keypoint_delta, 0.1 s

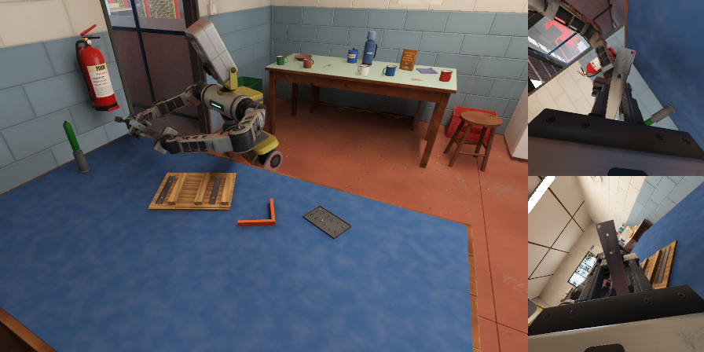R -529 551 1222, 59 -19 -78, -49 68 -54, 45. L -481 586 1221, -60 19 78, -49 68 -54, 24. Base. Camera 734, 0 55 84, 100 1 0

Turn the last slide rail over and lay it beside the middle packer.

R486504518500502500499502501 L500500500512483514489516488 B500500500
